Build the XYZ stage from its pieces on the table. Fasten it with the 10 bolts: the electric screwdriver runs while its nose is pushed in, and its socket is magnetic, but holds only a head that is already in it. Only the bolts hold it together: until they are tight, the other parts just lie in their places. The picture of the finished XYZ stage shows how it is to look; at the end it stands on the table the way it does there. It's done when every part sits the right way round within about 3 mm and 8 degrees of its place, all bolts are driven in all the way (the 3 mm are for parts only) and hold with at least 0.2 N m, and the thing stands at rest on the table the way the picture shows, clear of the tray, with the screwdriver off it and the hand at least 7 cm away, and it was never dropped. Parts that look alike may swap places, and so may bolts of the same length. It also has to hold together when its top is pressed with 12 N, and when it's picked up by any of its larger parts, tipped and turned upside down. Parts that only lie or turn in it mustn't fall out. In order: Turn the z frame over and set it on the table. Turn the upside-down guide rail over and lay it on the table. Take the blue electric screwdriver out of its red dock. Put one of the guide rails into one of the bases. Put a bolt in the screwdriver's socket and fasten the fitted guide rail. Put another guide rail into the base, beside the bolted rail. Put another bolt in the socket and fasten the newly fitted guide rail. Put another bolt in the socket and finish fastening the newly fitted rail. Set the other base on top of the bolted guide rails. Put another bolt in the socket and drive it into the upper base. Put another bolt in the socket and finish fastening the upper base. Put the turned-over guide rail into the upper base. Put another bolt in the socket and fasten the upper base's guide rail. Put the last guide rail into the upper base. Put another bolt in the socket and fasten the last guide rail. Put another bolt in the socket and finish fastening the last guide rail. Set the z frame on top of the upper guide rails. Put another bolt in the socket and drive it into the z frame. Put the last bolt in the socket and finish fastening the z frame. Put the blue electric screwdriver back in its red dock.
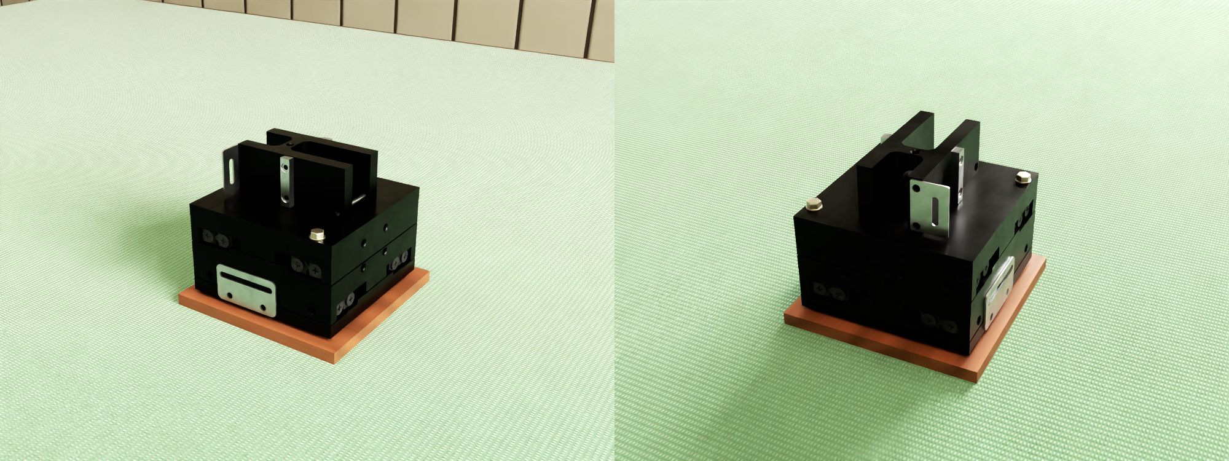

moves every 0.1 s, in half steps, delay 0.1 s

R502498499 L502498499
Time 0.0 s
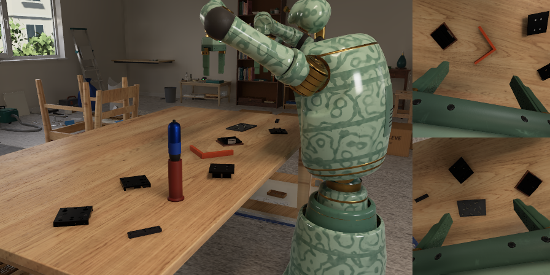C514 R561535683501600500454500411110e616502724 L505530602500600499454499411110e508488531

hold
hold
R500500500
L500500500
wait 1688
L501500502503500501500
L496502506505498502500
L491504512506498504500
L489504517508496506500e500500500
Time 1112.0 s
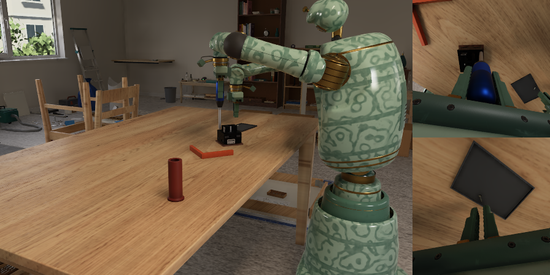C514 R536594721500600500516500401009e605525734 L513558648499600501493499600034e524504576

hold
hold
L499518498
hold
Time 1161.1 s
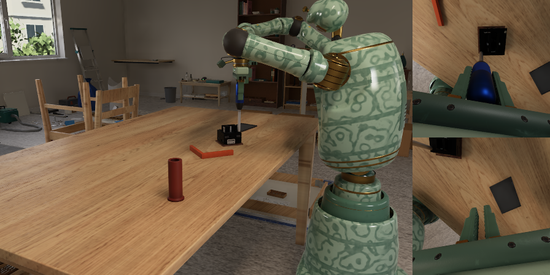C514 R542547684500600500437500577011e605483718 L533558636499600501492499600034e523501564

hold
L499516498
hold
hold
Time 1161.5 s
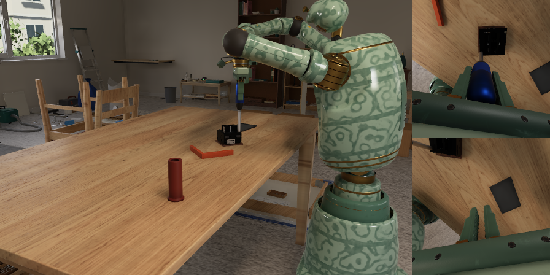C514 R542547684500600500437500577011e605483718 L533558636499600501492499600034e523501564

hold
L499516498
hold
L499516498
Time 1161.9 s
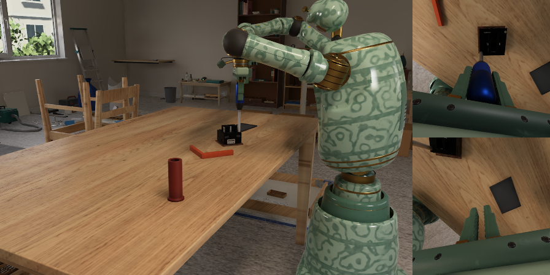C514 R542547684500600500437500577011e605483718 L533558636499600501492499600034e523501564

hold
hold
L499516498
hold
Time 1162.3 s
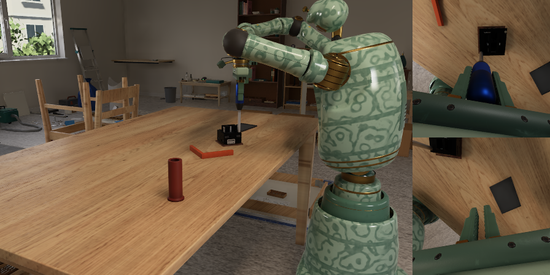C514 R542547684500600500437500577011e605483718 L533558636499600501493499600034e523501564

hold
hold
L499516498
hold
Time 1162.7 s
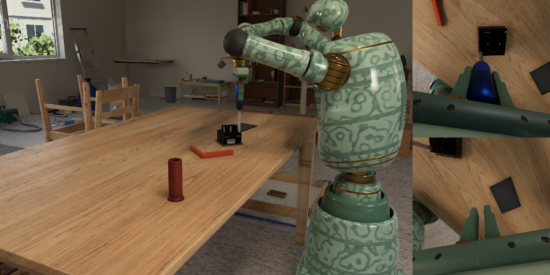C514 R542547684500600500437500577011e605483718 L533559636499600501493499600034e523501564

hold
hold
L499516498
hold
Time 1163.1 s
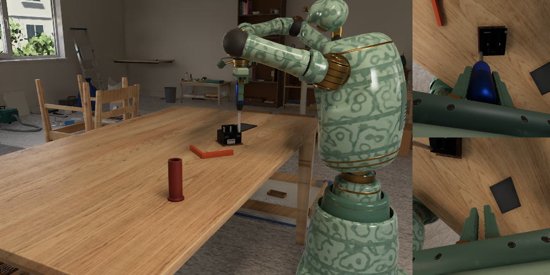C514 R542547684500600500437500577011e605483718 L533559636499600501493499600034e523501564

hold
L499516498
hold
hold
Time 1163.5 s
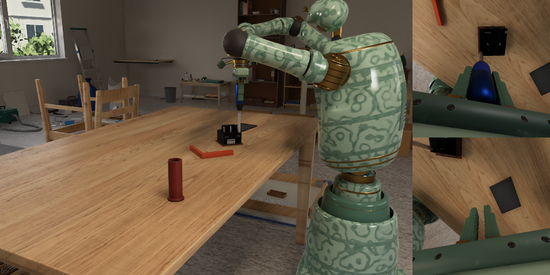C514 R542547684500600500437500577011e605483718 L533559636499600501491499600034e523502564

hold
hold
hold
Le488542502
hold
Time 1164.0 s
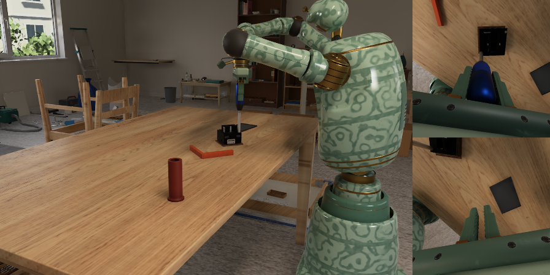C514 R542547684500600500437500577011e605483718 L533559636499600501492499600034e523502564

hold
hold
L499516498
hold
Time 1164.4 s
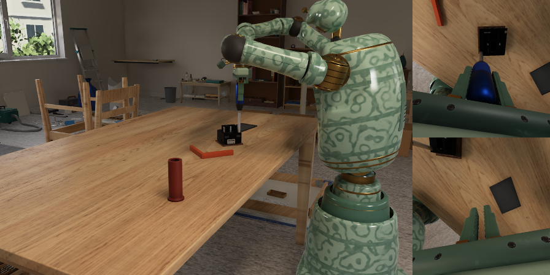C514 R542547683500600500437500577011e605484718 L533559636499600501493499600034e522506564

hold
hold
hold
hold
hold
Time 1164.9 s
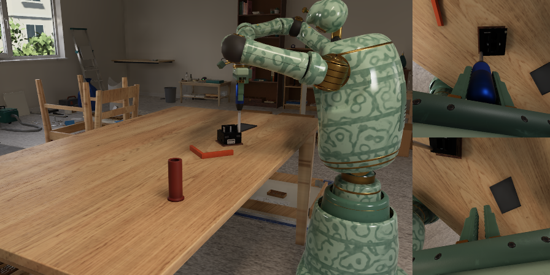C514 R542547684500600500437500577011e605484718 L533559636499600500493499600034e522506564

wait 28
L499512498
L499508498
L499502498
L499490498
L501476497
L501464497
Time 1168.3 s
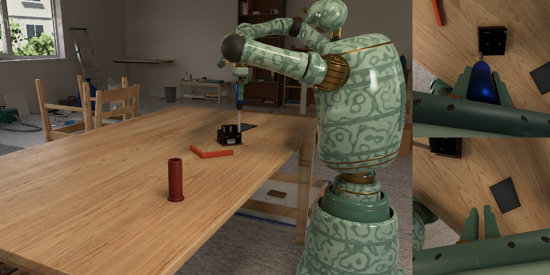C514 R542547684500600500437500577011e605484718 L533558636500600500493499600034e522505564

L502448499
L502442499
L500440494
L495444480
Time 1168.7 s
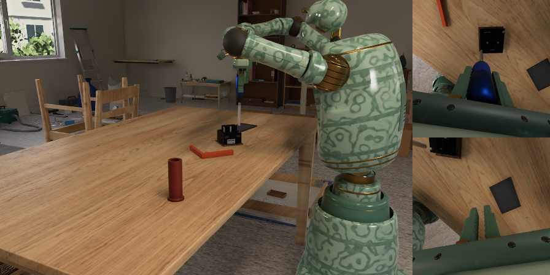C514 R542547684500600500437500577011e605484718 L533549636499600500493500600034e524500564

L489452463
L484466442
L480482424
L475490411
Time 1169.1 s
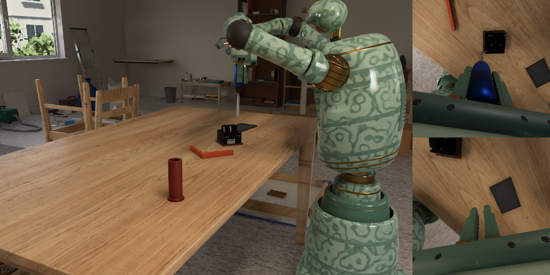C514 R542547684500600500437500577011e605484718 L530539628499600500493500600034e526495557

L472492404
L472492402
L472492402
L472492402
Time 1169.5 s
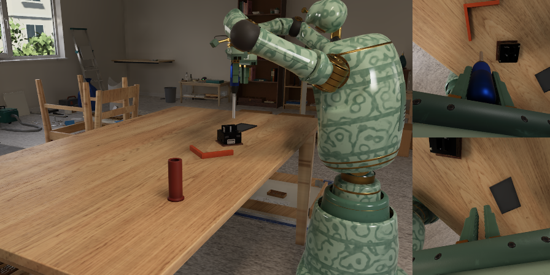C514 R542547684500600500437500577011e605484718 L524538609499600500493500600034e529496538

L471492400
L471492400
L471492400
L474494407
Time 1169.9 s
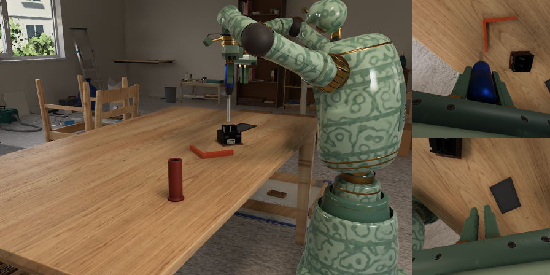C514 R542547684500600500437500577011e605484718 L518536589499600500493500600034e536499521

L478496421
L483498440
L489500462
L493500479
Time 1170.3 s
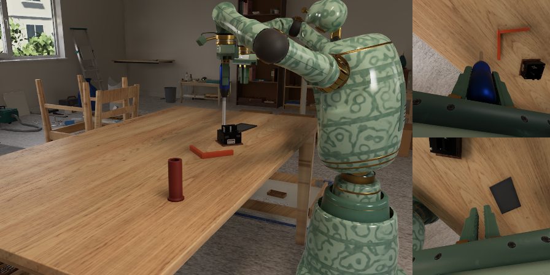C514 R542547683500600500437500577011e605484718 L514536572499600500493500600034e543503510

L497500492500500500500
hold
hold
hold
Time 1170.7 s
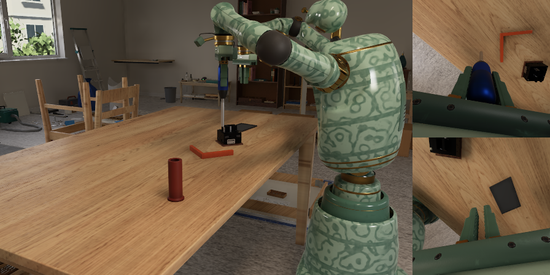C514 R542547684500600500437500577011e605484718 L512536569499600500493500600034e544504508

hold
B500505500
B500513500
B500522500
B500530500
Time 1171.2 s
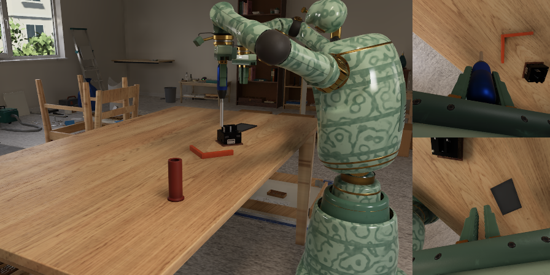C514 R540547681500600500437500577011e604484716 L511536567499600500493500600034e543504506

B500538500
B500544500
B500550500
B500555500
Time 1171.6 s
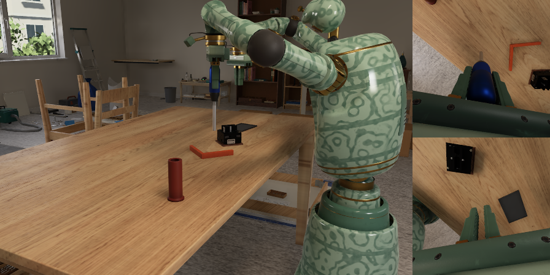C514 R533547666500600500437500577011e597484702 L504536552499600500493500600034e536504493

B500558500
B500560500
B500561500
B500560500
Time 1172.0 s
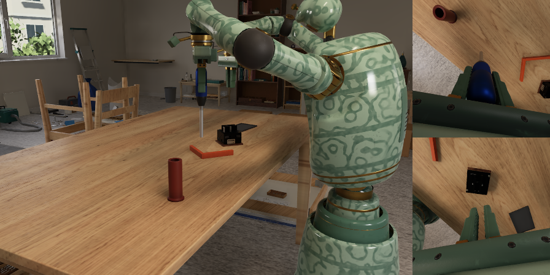C514 R523547644500600500437500577011e587484681 L493536530499600500493500600034e526504471

B500557500
B500555500
B500549500
B500543500
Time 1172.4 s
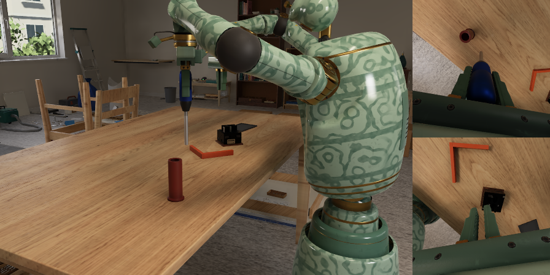C514 R512547622501600500437500577011e576484659 L483537508499600500493500600034e515504449

L503494503 B500536500
B500528500
B500520500
B500511500
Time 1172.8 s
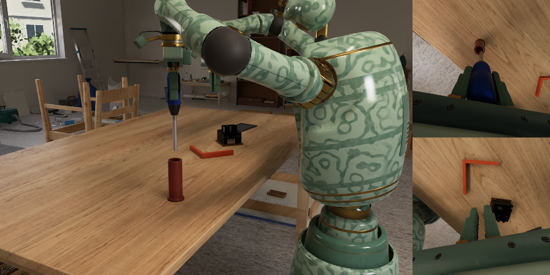C514 R506547610501600500437500577011e570484645 L477536495499600500493500600034e509504435

hold
hold
hold
hold
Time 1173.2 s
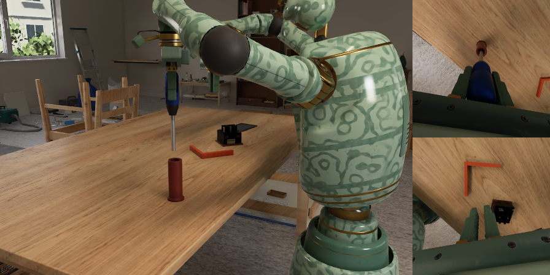C514 R506547609500600500437500577011e568484643 L476536494499600500493500600034e507504433

hold
hold
hold
hold
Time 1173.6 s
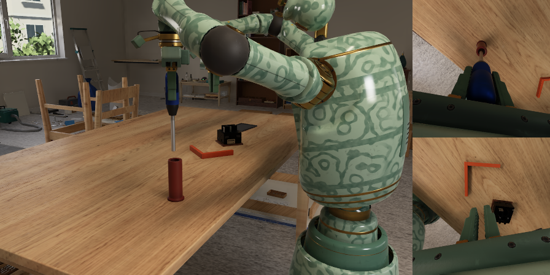C514 R506547608500600500437500577011e568484643 L476536494499600500493500600034e507504433

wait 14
L503498501
L503502501
L505504502
L505508502
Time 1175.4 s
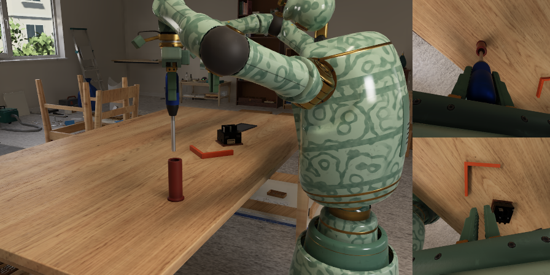C514 R506547608500600500437500577011e569484643 L476537494499600500493500600034e507504433

L505514502
L505522502
L505528502
L503532501
